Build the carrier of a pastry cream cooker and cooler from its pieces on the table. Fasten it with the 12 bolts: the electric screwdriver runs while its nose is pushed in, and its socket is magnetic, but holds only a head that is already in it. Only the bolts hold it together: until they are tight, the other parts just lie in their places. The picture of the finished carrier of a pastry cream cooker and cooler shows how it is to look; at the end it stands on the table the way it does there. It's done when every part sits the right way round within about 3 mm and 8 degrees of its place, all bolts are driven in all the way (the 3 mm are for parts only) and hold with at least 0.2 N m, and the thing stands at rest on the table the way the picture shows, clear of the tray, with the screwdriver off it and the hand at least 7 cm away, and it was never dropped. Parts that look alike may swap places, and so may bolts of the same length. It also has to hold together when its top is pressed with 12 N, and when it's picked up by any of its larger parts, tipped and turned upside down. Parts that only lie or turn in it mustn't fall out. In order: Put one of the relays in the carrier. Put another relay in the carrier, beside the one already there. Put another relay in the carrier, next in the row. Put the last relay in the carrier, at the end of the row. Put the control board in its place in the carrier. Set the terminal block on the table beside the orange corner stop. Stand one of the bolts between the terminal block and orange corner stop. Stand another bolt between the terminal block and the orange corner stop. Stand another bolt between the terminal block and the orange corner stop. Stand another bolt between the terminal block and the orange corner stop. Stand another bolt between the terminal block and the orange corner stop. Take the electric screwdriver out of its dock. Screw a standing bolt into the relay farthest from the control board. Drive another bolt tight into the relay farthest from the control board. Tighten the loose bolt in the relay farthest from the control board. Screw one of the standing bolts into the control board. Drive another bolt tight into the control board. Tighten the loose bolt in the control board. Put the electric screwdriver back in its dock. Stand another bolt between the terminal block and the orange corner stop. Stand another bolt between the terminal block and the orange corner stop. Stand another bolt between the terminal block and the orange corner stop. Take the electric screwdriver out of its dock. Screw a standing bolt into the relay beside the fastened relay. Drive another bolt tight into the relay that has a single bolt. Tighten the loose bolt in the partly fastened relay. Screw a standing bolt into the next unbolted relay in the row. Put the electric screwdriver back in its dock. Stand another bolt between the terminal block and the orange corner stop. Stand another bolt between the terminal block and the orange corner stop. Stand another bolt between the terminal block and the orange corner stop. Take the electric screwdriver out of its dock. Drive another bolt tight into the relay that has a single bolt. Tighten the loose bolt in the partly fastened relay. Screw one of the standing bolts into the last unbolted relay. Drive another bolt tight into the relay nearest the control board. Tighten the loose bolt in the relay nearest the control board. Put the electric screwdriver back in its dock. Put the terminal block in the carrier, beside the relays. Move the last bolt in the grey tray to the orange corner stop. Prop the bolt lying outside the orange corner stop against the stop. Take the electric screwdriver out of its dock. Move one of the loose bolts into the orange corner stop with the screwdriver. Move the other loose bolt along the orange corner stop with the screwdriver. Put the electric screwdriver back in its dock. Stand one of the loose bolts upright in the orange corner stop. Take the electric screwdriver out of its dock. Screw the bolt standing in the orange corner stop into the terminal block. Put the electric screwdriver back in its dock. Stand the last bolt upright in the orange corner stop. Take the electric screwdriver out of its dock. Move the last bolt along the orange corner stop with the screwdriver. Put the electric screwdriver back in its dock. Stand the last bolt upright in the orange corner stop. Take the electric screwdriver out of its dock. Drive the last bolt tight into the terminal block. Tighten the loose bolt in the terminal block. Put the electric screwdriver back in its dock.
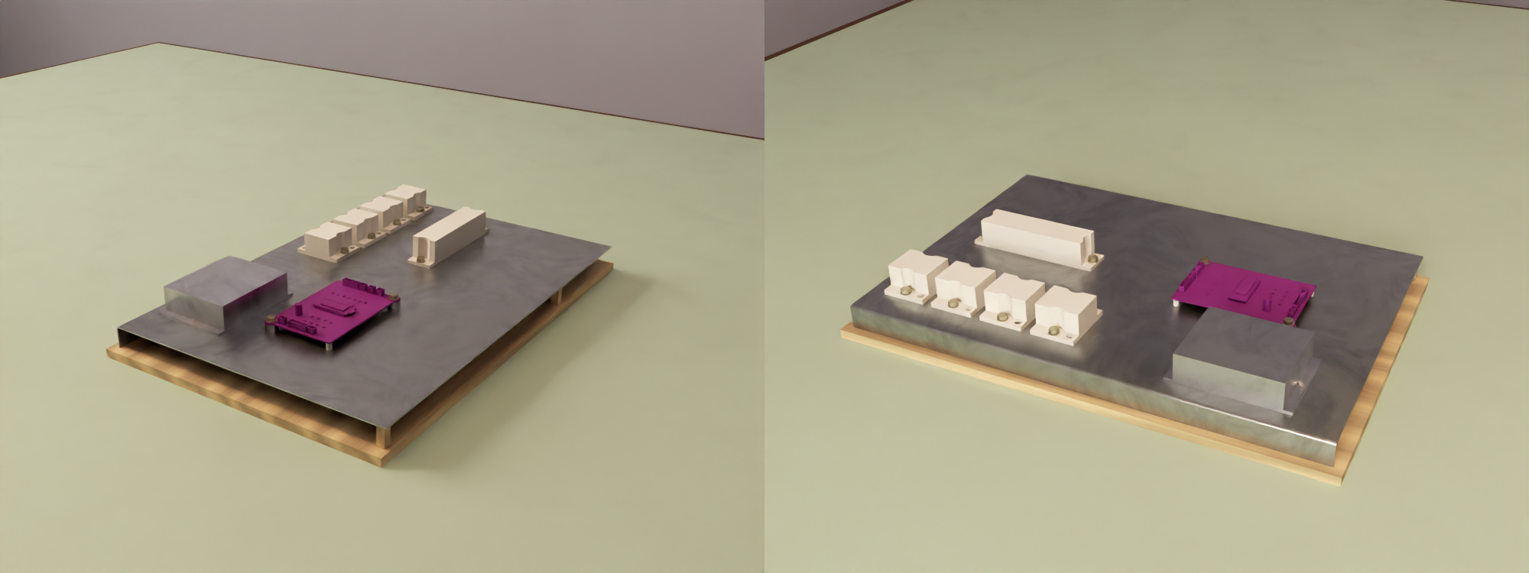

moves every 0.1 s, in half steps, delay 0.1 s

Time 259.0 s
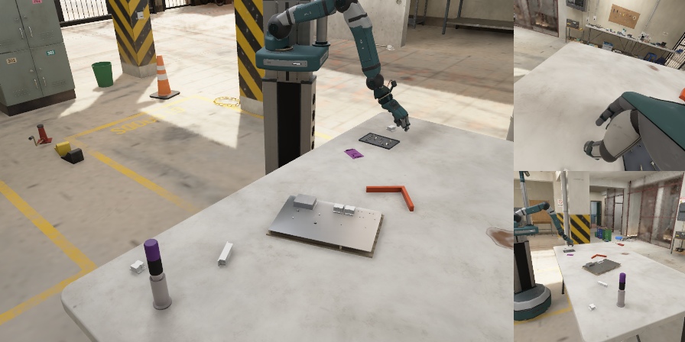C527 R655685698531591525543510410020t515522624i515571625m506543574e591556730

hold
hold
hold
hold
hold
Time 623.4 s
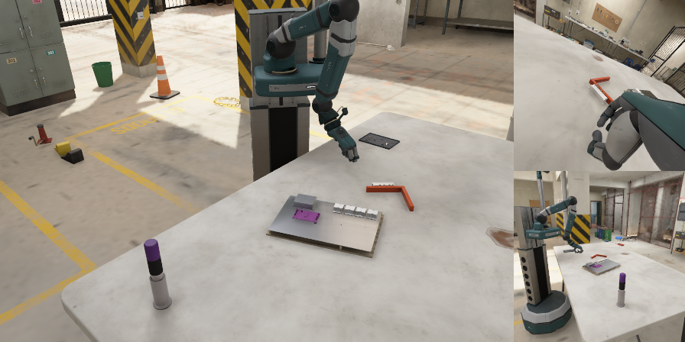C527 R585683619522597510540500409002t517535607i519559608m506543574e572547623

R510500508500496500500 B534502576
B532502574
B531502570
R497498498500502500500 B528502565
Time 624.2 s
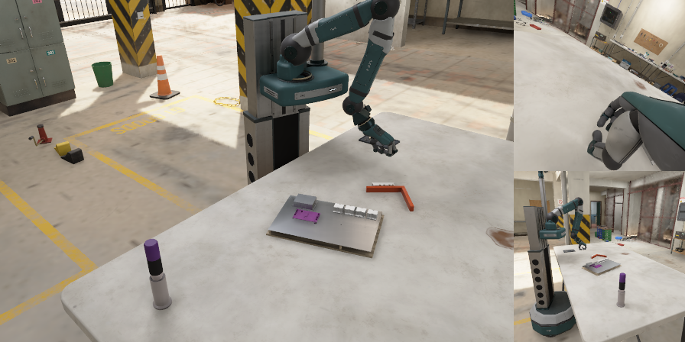C527 R617683626516597518573501432002t517535607i519559608m506543574e603546625

R485500472500510500500 B505501512
R486498472499510499500 B501501508
R489498480 B500501515
R500500500500500500500 B500501529
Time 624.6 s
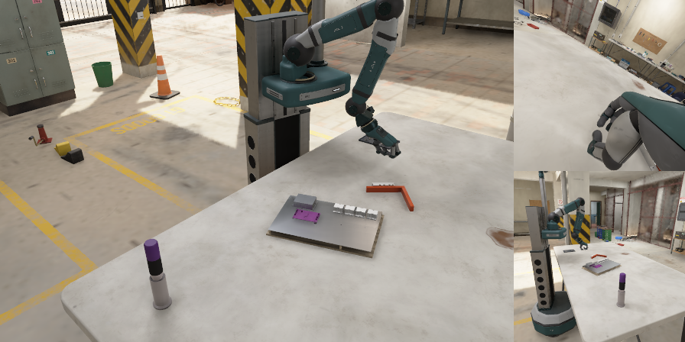C527 R618683622517597518571500430002t517535607i519559608m506543574e605547621

R510500519500494500500 B500501543
R514500530500490500500 B500501554
R512500532500490500500 B500501563
R509500528500490500500 B500501569
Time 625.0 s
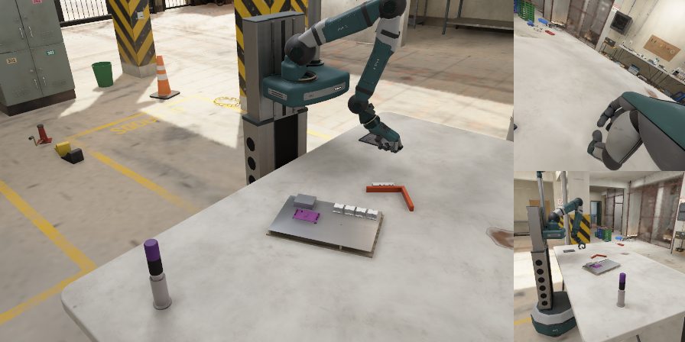C527 R624683636514597520581500442002t517535607i519559608m506543574e610547633

R506500525500492500500 B499501573
R503500520 B499501575
R501498511500498500500 B500501572
R501500502 B500501567
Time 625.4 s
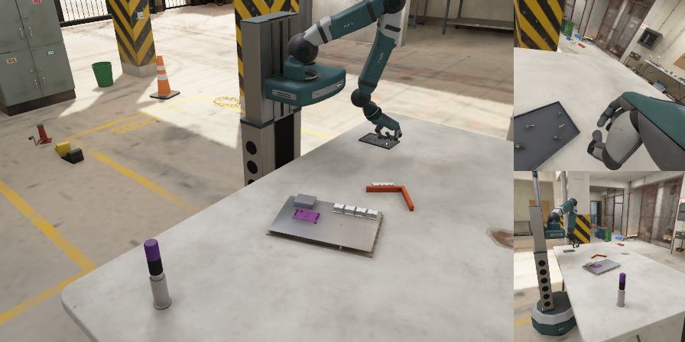C527 R629683665507597524595500469002t517535607i519559608m506543574e617546661

R499500492500502500500 B499501559
R499500485500506500500 B499501551
R501500477500508500500 B500501539
R504500468500510500500 B500501526
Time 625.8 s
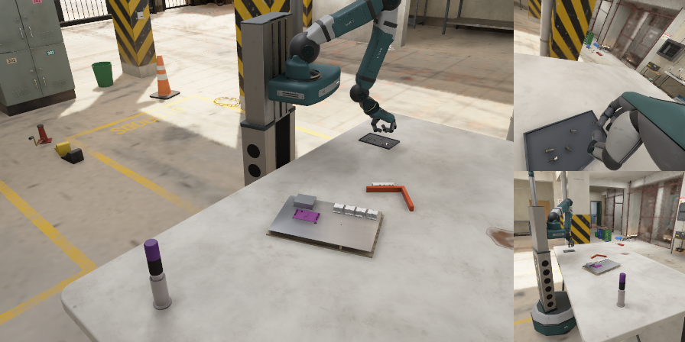C527 R628683680504597524599500484002t517535607i519559608m506543574e617546672

R503500462500510500500 B499501511
R502500463500512500500
R501500467500510500500
R503500477500506500500
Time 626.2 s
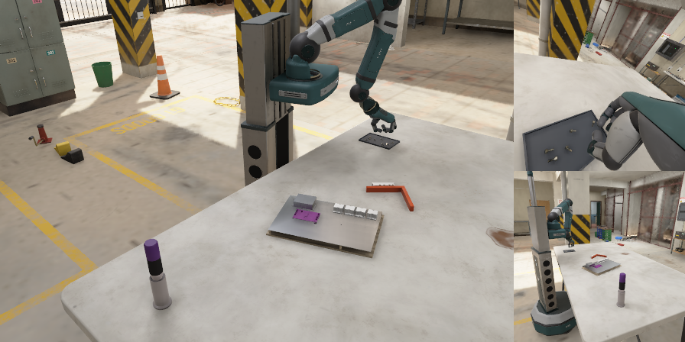C527 R628683677505597524598501480002t517535607i519559608m506543574e618547669

R501500487
hold
R500500498500500500500
R502500498
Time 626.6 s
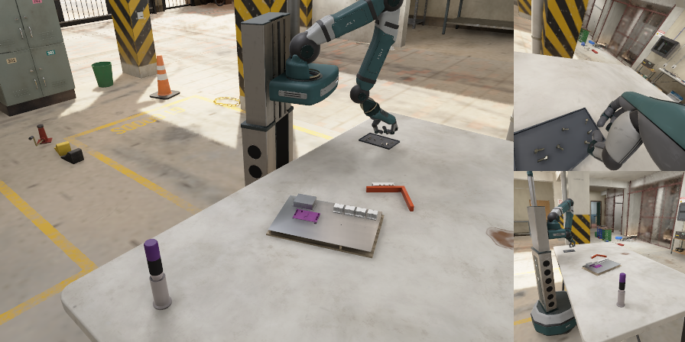C527 R628683674505597524597500477002t517535607i519559608m506543574e618547666

hold
hold
B500500500
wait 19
R507510492500502500500
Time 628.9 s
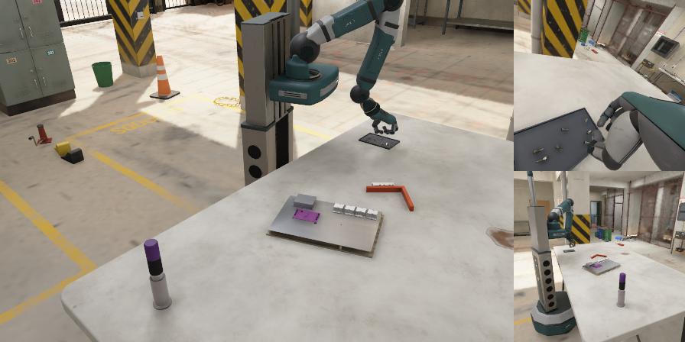C527 R629683674505597524597500476002t517535607i519559608m506543574e618547666

R515524483500504500500
R514530481500506500500
R511528485500504500500
R504518491
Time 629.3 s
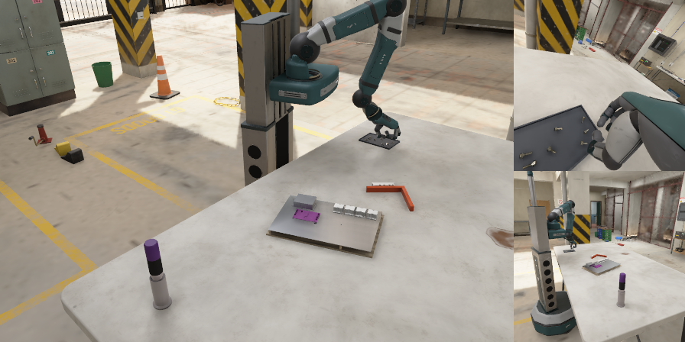C527 R632688671506597523596500473002t517535607i519559608m506543574e621552663

R501508496
hold
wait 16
R498500502
R490504510500496500500
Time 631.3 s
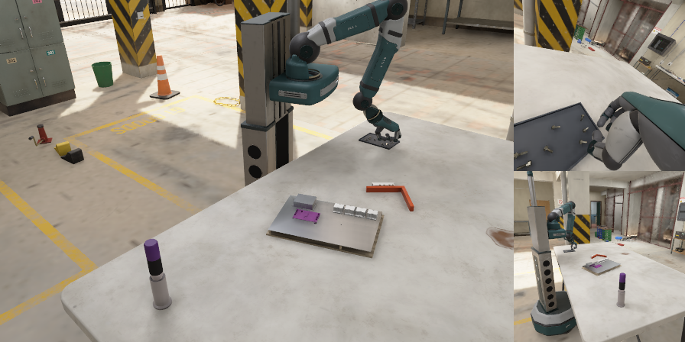C527 R632690670506597523596500473002t517535607i519559608m506543574e621553663

R483510516498492500500
R483516514498492500500
R488518511
R495518505
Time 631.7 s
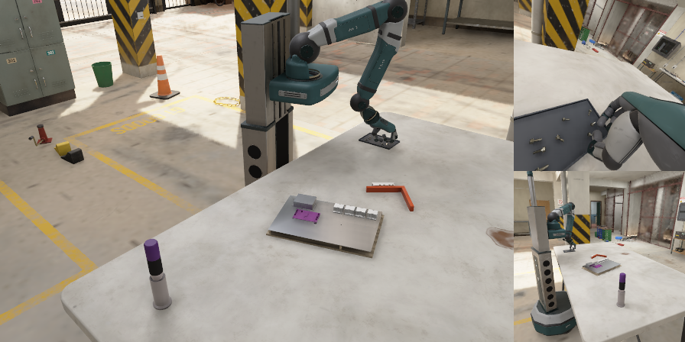C527 R629692673505597522597500477002t517535607i519559608m506543574e622556665

R498518502
R500516500
R500512500
R500506500
